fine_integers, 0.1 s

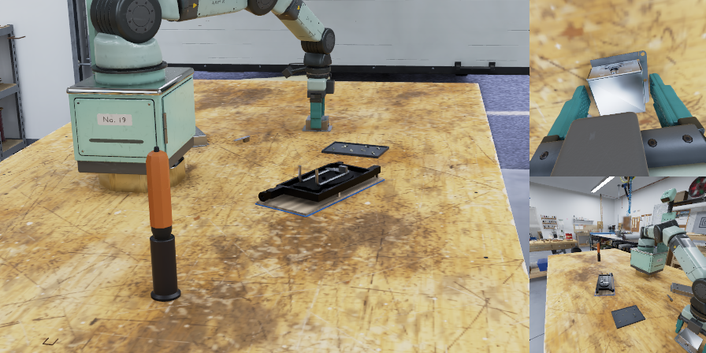R 336 525 23, -1 0 -100, 3 -100 0, 80. Camera 637 -1728 570, -19 94 -30, 98 19 -2
33593,52540,2319,-31396,-396,152,7977

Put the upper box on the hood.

33591,52540,2119,-31384,-400,135,7977
